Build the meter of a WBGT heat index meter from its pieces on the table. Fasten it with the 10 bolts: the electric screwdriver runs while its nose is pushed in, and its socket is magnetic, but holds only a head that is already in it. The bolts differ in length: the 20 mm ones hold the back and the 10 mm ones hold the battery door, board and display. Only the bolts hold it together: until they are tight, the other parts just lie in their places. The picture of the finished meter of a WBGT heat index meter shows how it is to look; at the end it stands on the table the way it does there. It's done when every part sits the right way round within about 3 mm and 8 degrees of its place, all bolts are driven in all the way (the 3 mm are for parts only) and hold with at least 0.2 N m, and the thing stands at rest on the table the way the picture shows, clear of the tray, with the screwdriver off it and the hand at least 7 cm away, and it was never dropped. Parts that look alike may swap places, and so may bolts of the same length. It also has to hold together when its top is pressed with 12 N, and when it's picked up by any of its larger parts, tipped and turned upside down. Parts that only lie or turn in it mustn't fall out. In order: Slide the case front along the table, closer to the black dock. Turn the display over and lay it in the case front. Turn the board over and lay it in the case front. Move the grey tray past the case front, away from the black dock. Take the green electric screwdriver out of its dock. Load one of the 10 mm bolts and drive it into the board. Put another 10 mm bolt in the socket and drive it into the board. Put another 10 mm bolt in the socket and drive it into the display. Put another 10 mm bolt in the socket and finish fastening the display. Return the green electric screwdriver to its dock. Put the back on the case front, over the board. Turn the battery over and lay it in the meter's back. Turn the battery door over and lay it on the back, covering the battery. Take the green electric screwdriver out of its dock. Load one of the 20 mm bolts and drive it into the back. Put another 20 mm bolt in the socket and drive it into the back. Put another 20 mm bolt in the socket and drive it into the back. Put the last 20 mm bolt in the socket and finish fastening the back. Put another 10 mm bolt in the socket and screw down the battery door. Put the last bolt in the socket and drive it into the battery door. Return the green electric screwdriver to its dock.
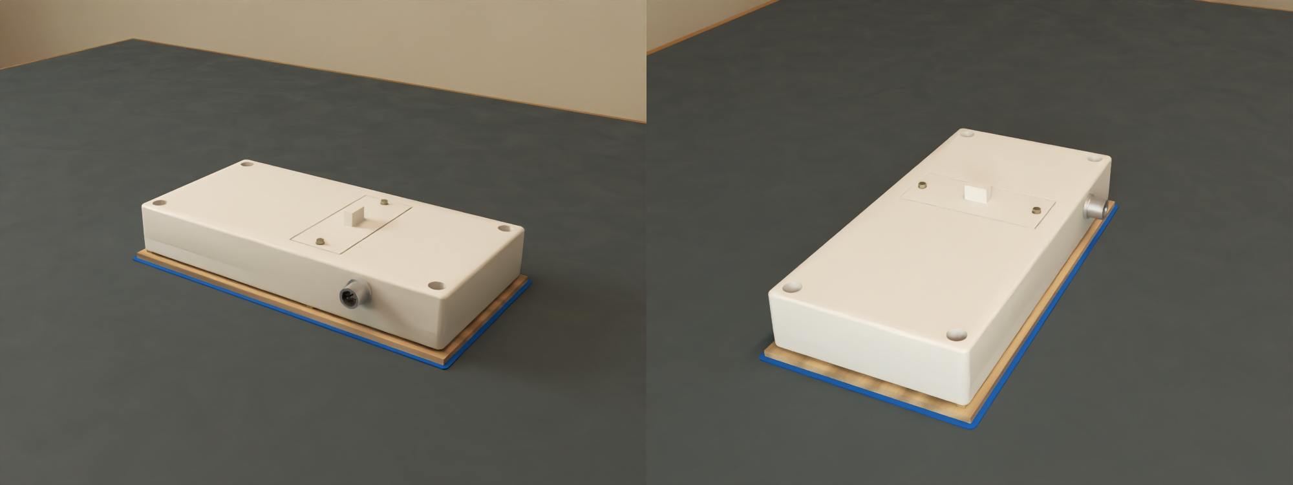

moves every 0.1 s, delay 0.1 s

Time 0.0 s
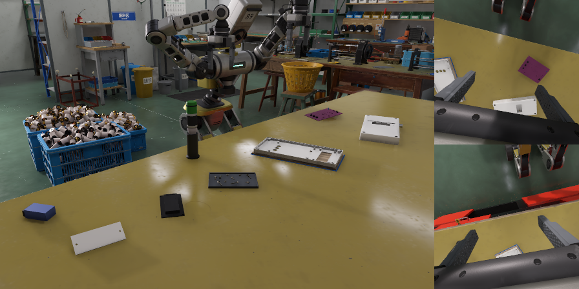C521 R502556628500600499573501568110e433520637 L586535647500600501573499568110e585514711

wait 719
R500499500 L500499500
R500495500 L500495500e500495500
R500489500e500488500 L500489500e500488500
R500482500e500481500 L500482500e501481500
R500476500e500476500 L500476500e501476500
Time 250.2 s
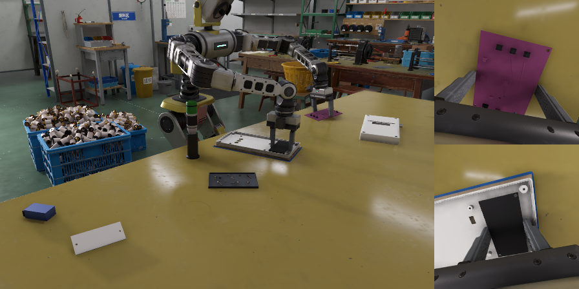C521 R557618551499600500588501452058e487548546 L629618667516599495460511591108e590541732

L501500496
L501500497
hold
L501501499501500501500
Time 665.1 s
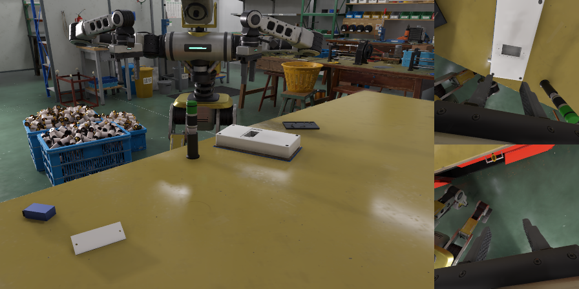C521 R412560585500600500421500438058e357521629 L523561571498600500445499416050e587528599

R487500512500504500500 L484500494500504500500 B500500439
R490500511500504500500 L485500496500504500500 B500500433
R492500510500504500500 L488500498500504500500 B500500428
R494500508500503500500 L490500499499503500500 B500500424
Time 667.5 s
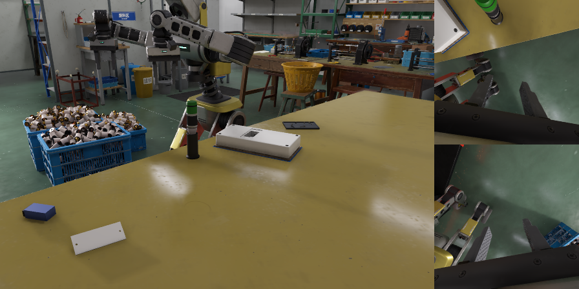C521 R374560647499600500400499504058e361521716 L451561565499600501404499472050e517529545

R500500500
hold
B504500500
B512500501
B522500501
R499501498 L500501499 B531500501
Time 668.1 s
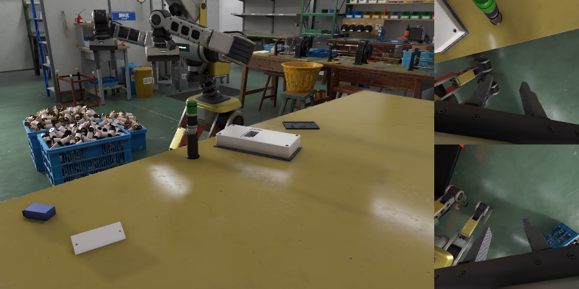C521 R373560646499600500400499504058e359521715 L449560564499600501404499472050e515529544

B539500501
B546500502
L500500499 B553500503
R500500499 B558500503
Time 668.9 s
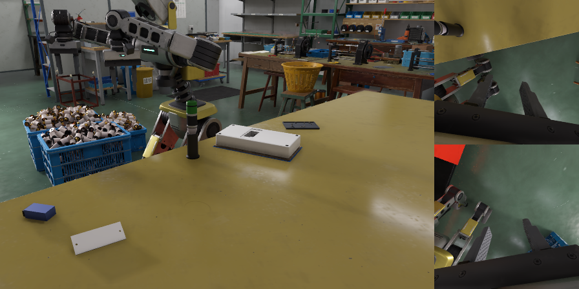C521 R341560614499600500400499502058e327521683 L419560534499600501405499470050e486529515

B568501503
B566500503
B563500502
R500500501 L500500501 B559500502
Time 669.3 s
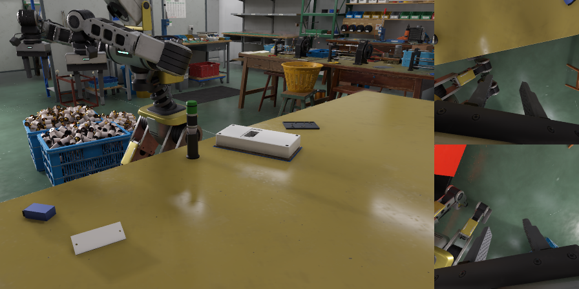C521 R320560592499600500400499501058e305521661 L399561512499600502405499469050e465529494

B554500502
B547500503
B540500502
B532500501
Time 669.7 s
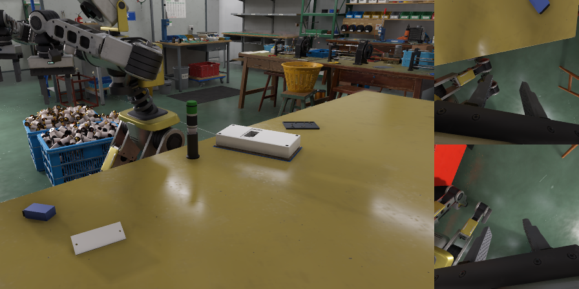C521 R303561574499600500400499501058e288521643 L382561495499600502405500469050e449529478

R500500501 L500500500 B523500501
B513500501
L500499501
R501499501 L501499501 B500500503
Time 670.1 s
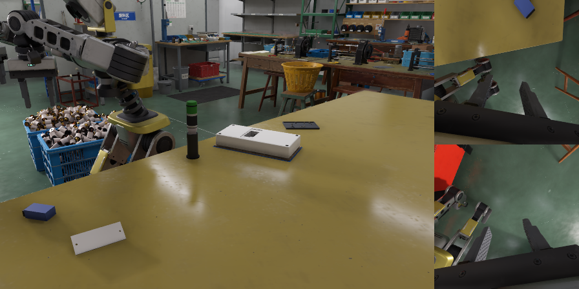C521 R295561567499600500400499500058e280521636 L375561488499600502405500468050e442529470

R501499499500499500500 L503500500500499500500 B500500508
R501500495500498500500 L505500498500498500500 B501500514
R502500492500498500500 L507500498500498500500 B501500519
R503500491500498500500 L509500498500498500500 B500500524
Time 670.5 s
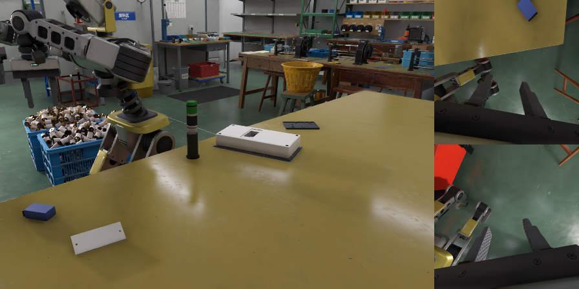C521 R296560564499600500400499497058e279521632 L378561487499600501406500465050e445529472

R503500491500498500500 L509500499500498500500 B500500529
R503500491500498500500 L509500499500498500500 B500500535
R502500492500497500500 L509500499500497500500 B500500540
R503500492 L509500499500497500500 B500500544
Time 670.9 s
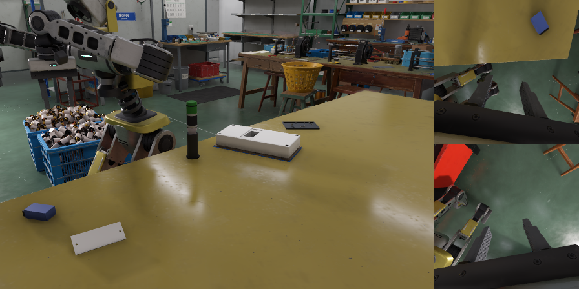C521 R301560551500600500401500485058e276520617 L391561485499600501411499454050e460530477

R504500493500498500500 L508500500500498500500 B500500548
R504500493500498500500 L507500500500498500500 B500500553
R504500493500498500500 L508500500500498500500 B500500558
R504500494499498500500 L508500501500498500500 B500500561
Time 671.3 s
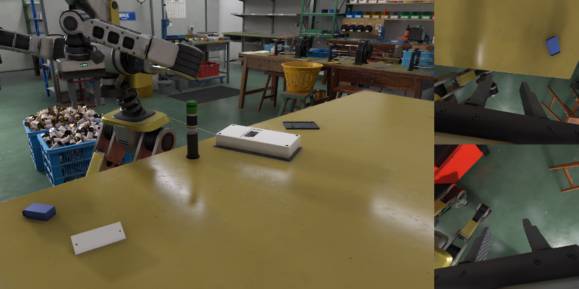C521 R310560534500600500406500467058e274520595 L410561486498600501421499439050e479530489

R504500494499498500500 L507500501 B500500565
R503500495500498500500 L506500501500498500500 B500500568
R504500496 L506500502 B500500571
R504500497500499500500 L505500502500499500500 B500500574
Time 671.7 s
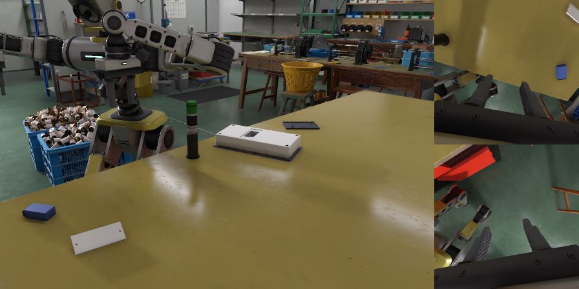C521 R325560515500600499415500447058e277520568 L434561491498600500437499423050e500530509

R504500497500498500500 L505500502500499500500 B500500577
R504500497 L505500502500498500500 B500500579
R504500497 L504500502 B500500581
R503500498499499500500 L503500502 B500500583
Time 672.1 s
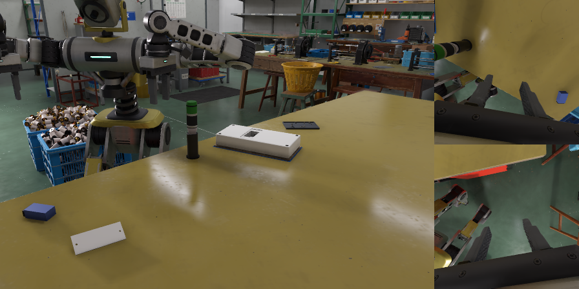C521 R347560499500600500432500427058e288519538 L459561503498600500458499409050e518531537

R503500499 L502500502501499500500 B500500584
R502500499500499500500 L502500502 B500500585
R502500499 B500500585
L501500501 B500500586
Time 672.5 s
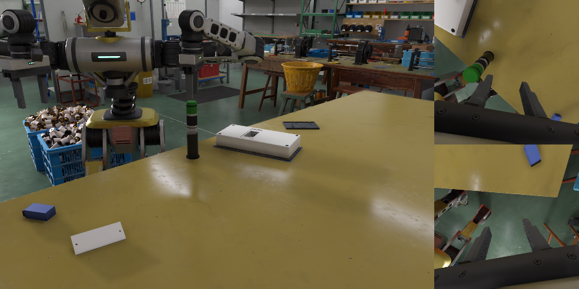C521 R374560488500600499453499412058e306519511 L480561522498600500484500401050e529531570

B500500586
B500500585
B500500584
R499500500 L499500499 B500500583
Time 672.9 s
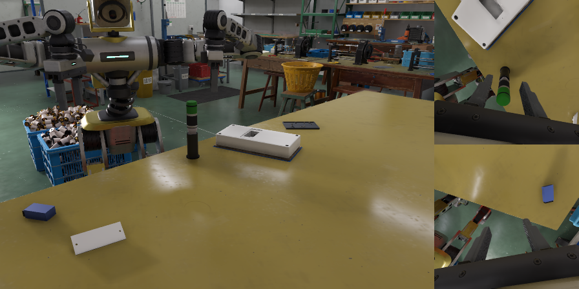C521 R402560485500600500478500402058e331519489 L496561545498600499510500401050e530531605

R498500500 L499500498 B500500581
R497500500 L499500498 B500500579
R497499499500501500500 L499500498500501499500 B500500578
R497499499 L499500497 B500500575
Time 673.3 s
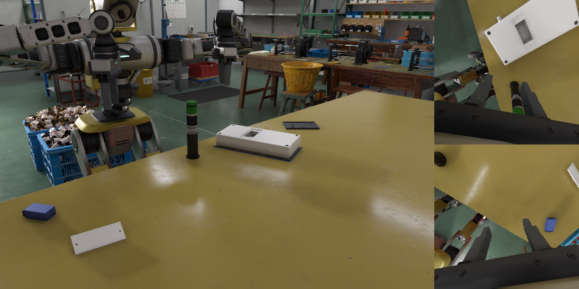C521 R428561488500600500503500400058e358519475 L504561570498600499534500406050e523531636

R497500499500501500500 L499500496500501500500 B500500572
R496500499500501500500 L500500495 B500500569
R495500498500502500500 L500500495500501500500 B500500566
R495500498 L500500495500502500500 B500500563
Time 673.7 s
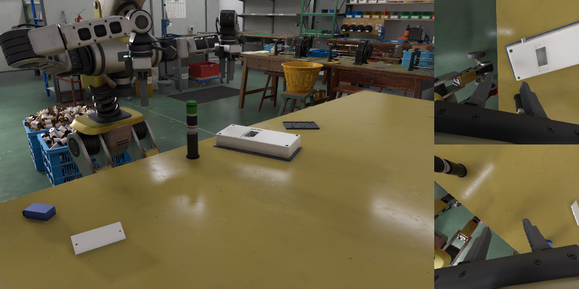C521 R448560496500600500523500403058e383519469 L507561592499600498553499415050e511531660

R495500497500501500500 L500500495 B500500559
R495500496500502500500 L500500494500502500500 B500500554
R494500496 L501500493500502500500 B500500550
R494500496500502500500 L501500492500502500500 B500500545
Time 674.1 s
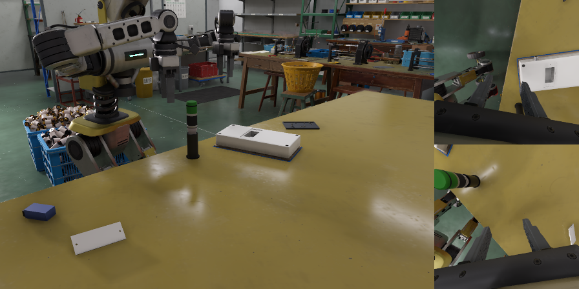C521 R463560505500600500538500408058e403520467 L505561609499600498566499425050e498530677

R494500496500502500500 L501500493500502500500 B500500541
R494500495500502500500 L501500493500502500500 B500500536
R494500495500502500500 L502500492500502500500 B500500531
R494500494500502500500 L502500492500502500500 B500500526
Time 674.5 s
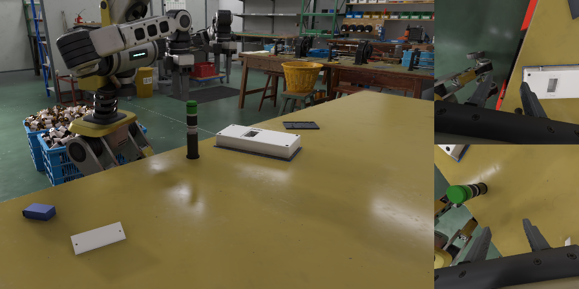C521 R471560512500600500547500412058e416520467 L503561619499600498573499431050e489530686

R493500494500502500500 L502500492500502500500 B500500520
R493500494500503500500 L502500491500502500500 B500500515
R493500494500503500500 L502500491500503500500 B500500510
R493501494500502500500 L503500491500503500500
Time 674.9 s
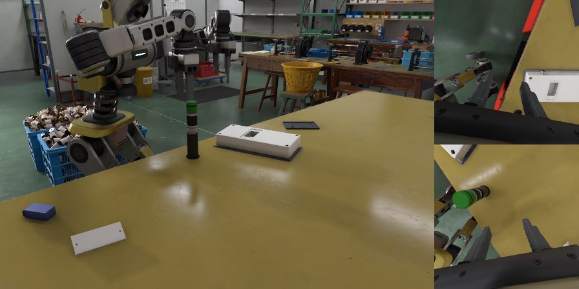C521 R473560514500600500550499413058e421521467 L502561622499600498575499434050e485530689

R494500494500502500500 L503500492500502500500
R495500495500502500500 L502499493500502500500
R497500497 L501500496
R498500499
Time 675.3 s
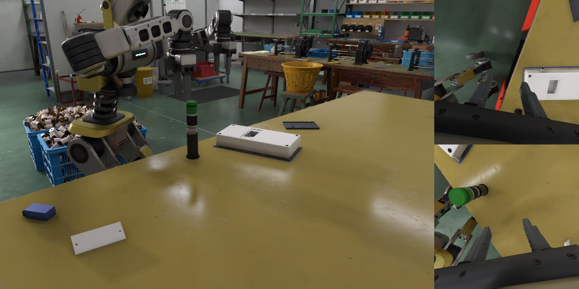C521 R471560512500600500547499412058e418522466 L503561619499600498573500432050e487530686

L500500500
hold
hold
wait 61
R499501499500500500504
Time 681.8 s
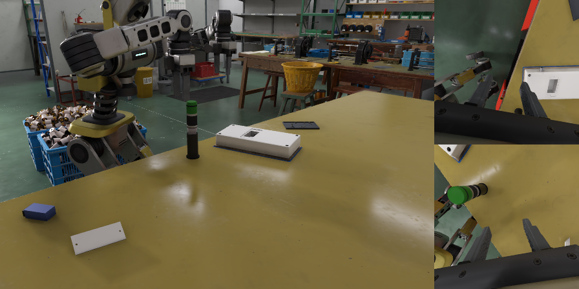C521 R471560512500600500547499412058e418522465 L503561619499600498573499431050e487530686

R493503495502498500500
R484507489504496500500
R474511481505494499500
R467513475506492499500
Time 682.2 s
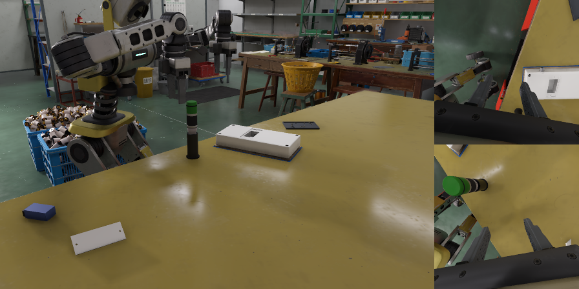C521 R466563508500600503551503414062e413524464 L503561619499600498573499431050e487530686

R464515473507491499500
R464516472507491498503
R464516472505491497500
R464516473504491497500
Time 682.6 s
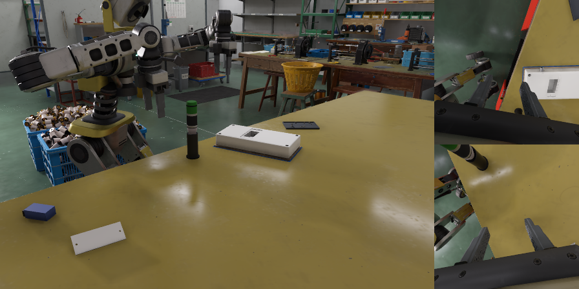C521 R451569496502599513562509422065e388532461 L503561619499600498573499431050e487530686

R464516473503491497500
R464515472502491497500
R464515471501492497500e455513522
R464516470500492497505
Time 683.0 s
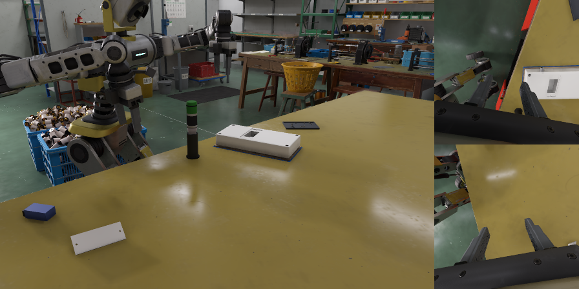C521 R435576484505598518572508431065e364538467 L503561619499600498573499431050e487530686

R464516470499492497500
R463516470499491497500e469509525
R464516470498491498500
R464516470497491498500
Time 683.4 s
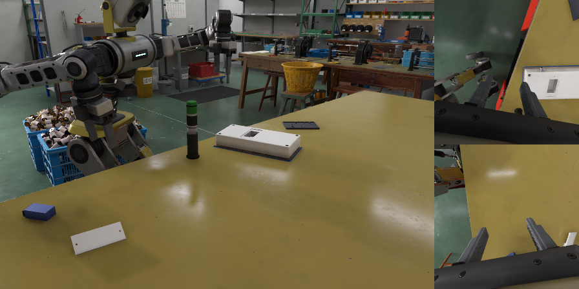C521 R419583471508598518581504441070e348542478 L503560619499600498573499431050e487530686

R464516470496491499500e481505521
R464516470495491499500
R464516470495491499500
R464517470495491500500e489504514
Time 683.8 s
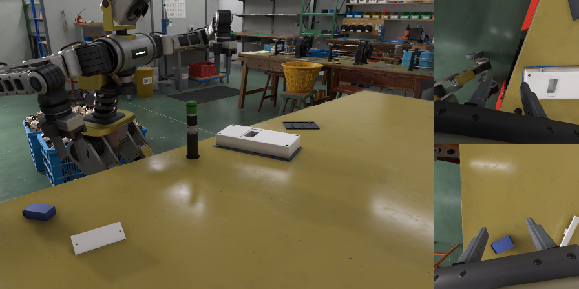C521 R403590458508599513588499452070e339544487 L503561619499600498573499431050e487529686

R466521471493489502500
R469526474492488503505
R476531481493489503500e496503506
R485534487494490503500
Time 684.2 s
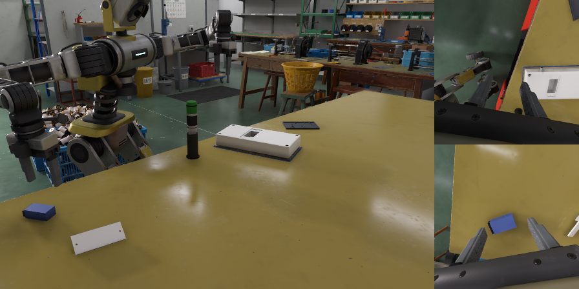C521 R389600446504600505594498467075e335545492 L503561619499600498573499431050e487529686

R493527493495493503500
R497517498497495502500
R499509500
R500503500499500500504
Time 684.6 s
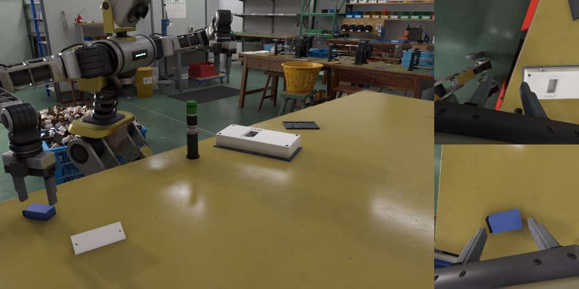C521 R386611443501600500597499477075e335546493 L503561619499600498573499431050e487530686

hold
R500499500500500500497
hold
hold
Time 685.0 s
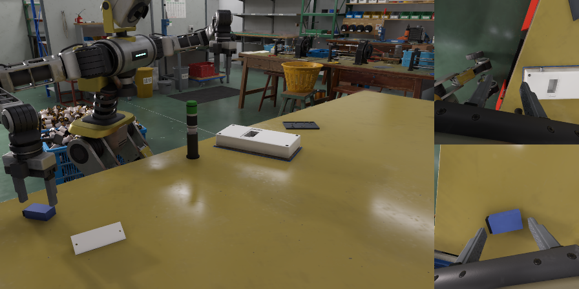C521 R386611443501600499597499477076e334546493 L503561619499600498573499431050e487530686

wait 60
R502498502
R507491506e500501500
R514482512
R522473518
